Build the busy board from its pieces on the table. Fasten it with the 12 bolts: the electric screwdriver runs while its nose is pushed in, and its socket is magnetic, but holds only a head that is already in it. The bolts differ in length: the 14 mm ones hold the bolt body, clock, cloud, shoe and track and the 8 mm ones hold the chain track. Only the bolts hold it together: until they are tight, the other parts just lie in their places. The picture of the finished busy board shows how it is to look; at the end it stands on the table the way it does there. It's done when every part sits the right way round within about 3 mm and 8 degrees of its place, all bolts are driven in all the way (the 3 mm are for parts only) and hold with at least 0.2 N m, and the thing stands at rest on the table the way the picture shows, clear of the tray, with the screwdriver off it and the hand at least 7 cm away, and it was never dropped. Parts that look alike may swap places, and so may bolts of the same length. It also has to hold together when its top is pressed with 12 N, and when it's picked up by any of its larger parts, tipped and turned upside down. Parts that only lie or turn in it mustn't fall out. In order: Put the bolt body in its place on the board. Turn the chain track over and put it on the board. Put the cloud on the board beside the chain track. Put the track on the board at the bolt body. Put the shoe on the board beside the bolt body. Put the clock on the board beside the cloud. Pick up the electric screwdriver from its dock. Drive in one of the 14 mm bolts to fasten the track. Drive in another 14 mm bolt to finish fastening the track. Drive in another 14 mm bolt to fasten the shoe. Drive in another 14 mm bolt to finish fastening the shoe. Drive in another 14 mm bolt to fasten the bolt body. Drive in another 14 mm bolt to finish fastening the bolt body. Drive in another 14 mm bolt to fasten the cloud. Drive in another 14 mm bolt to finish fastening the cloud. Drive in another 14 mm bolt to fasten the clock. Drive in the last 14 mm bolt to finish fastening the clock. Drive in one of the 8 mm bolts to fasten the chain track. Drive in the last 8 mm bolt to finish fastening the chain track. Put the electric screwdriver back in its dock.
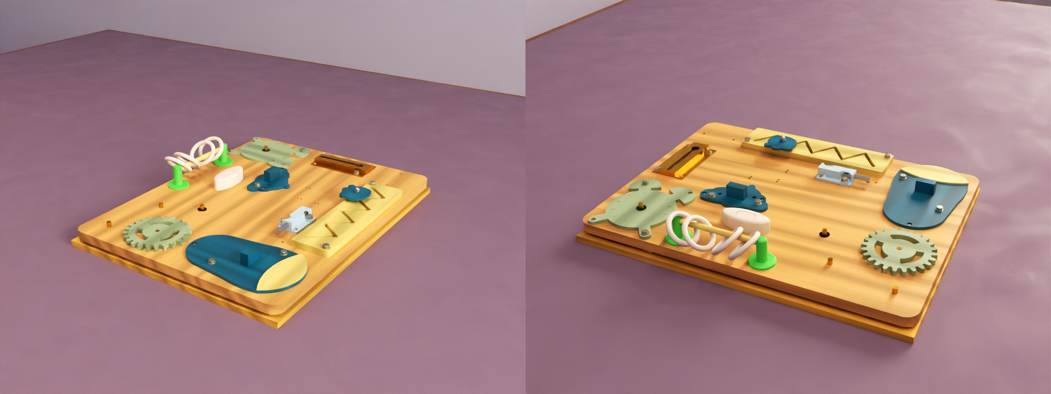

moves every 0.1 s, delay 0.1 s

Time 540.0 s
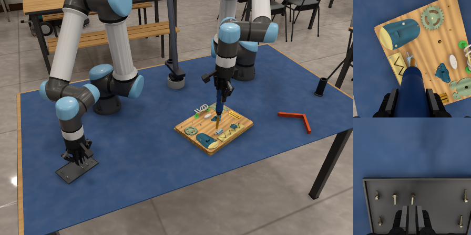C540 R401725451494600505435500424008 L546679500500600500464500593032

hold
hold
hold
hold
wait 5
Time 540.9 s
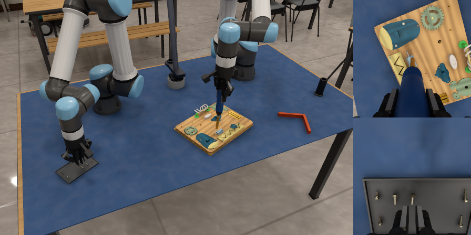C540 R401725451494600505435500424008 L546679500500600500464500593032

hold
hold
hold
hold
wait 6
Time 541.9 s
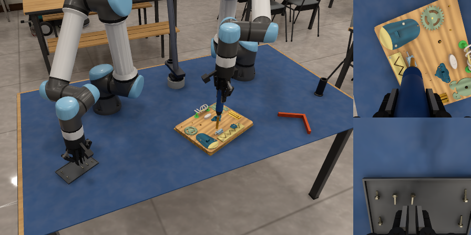C540 R401725451494600505435500424008 L546679500500600500464500593032

hold
hold
hold
hold
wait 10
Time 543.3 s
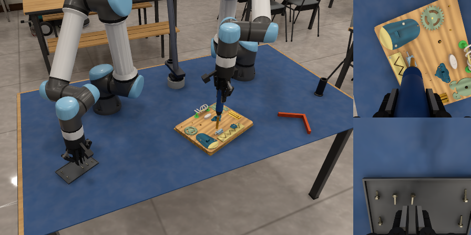C540 R401725451494600505435500424008 L546679500500600500464500593032

hold
hold
hold
hold
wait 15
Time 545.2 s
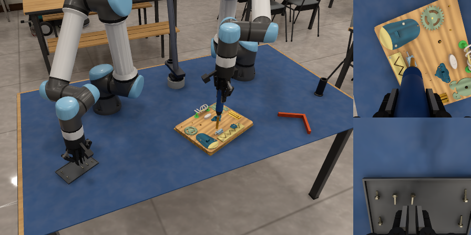C540 R401725451494600505435500424008 L546679500500600500464500593032

hold
hold
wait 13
L500500500
L501502501
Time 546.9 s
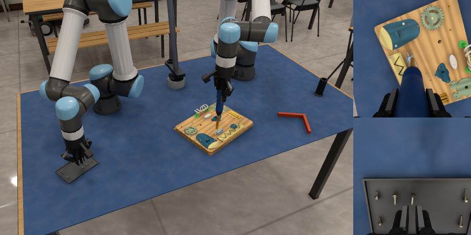C540 R401725451494600505435500424008 L546679500500600500464500593032

L501503501
L501503501
L500503500
L500504500
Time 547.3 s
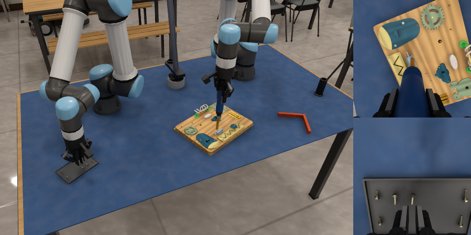C540 R401725451494600505435500424008 L546681500500600500464500593032

L500504500
L500503500
L500503500
L500503500
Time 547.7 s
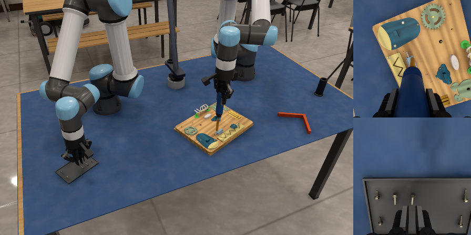C540 R401725451494600505435500424008 L546683500500600500464500593032

L500503500
L500504500
L500505500
L500505500
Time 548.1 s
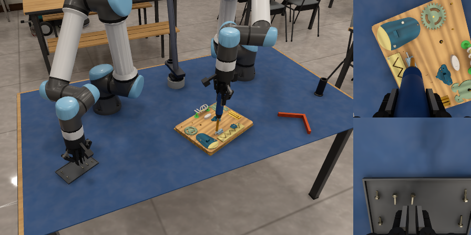C540 R401725451494600505435500424008 L546684500500600500464500593032

L500505500
hold
hold
hold
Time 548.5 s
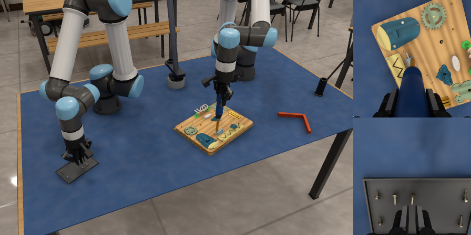C540 R401725451494600505435500424008 L546684500500600500464500593032

hold
L500505500
hold
hold
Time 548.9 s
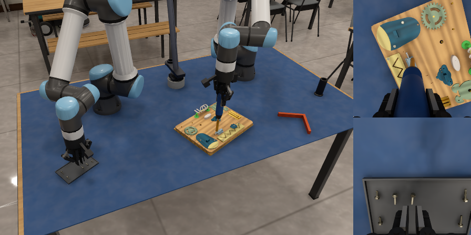C540 R401725451494600505435500424008 L546684500500600500464500593032

R500503500
R500507501 L500505500
R499508501
R499506500
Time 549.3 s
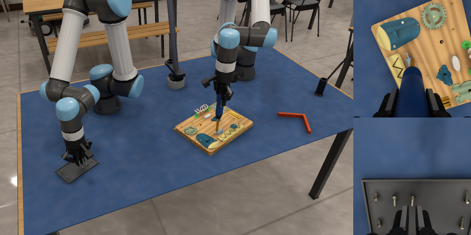C540 R401727451494600505435500424008 L546685500500600500464499593032

R500504499
R501503499 L500505501
R500503500
hold
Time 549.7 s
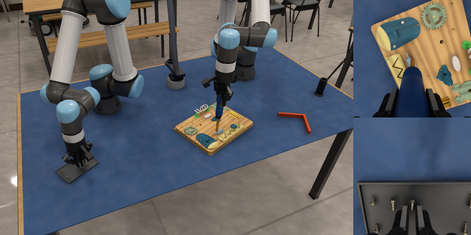C540 R401729451494600505435500424008 L546685500500600500464500593032

L500505500
R500500499
R500500499500500500503
R500500500500500500503
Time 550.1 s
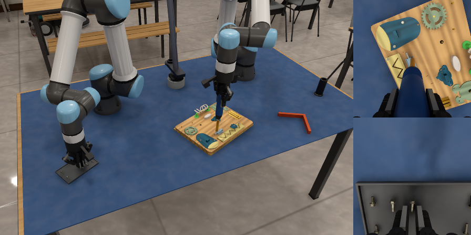C540 R401729451494600505435500424008 L546685500500600500464500593032

R500501500500500500496 L500505500
hold
R500502500
L500505501
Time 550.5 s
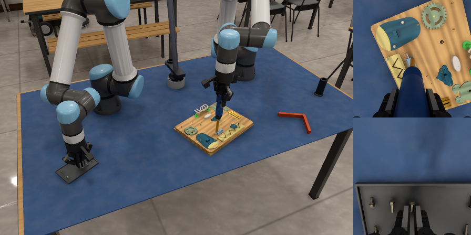C540 R401729451494600505435500424005 L546685500500600500464499593032

hold
hold
L500505500
hold
